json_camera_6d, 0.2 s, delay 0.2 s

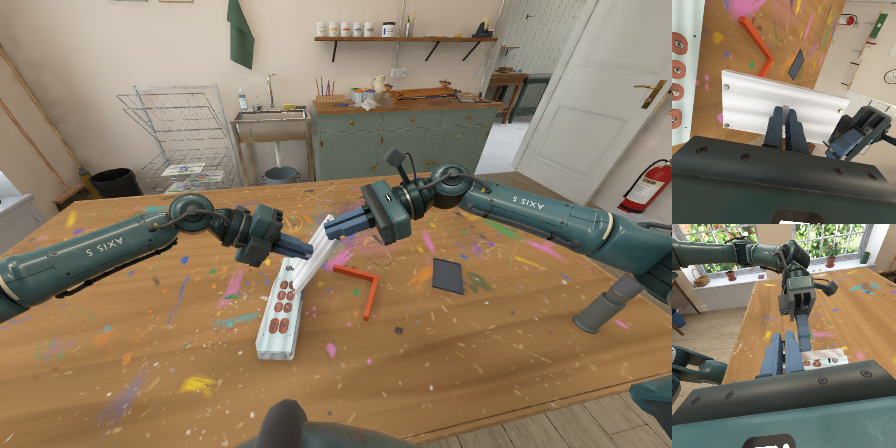R -6 10 412, -93 35 6, -21 -67 72, 6. L -63 56 480, 83 34 44, 53 -73 -43, 6. Base. Camera 1281, 0 -80 -60
{"right": {"position": [-0.006, 0.010, 0.412], "rotation": [-0.290, -0.658, -0.694, -0.206, -0.666, 0.717], "gripper": 0.006}, "left": {"position": [-0.063, 0.056, 0.480], "rotation": [-0.179, -0.587, 0.789, 0.527, -0.735, -0.427], "gripper": 0.006}, "base": [0.000, 0.000, 0.000]}

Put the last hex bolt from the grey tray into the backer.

{"right": {"position": [-0.005, 0.009, 0.412], "rotation": [-0.365, -0.627, -0.688, -0.215, -0.663, 0.717], "gripper": 0.000}, "left": {"position": [-0.063, 0.055, 0.480], "rotation": [-0.179, -0.585, 0.791, 0.520, -0.739, -0.428], "gripper": 0.000}, "base": [0.000, 0.000, 0.000]}
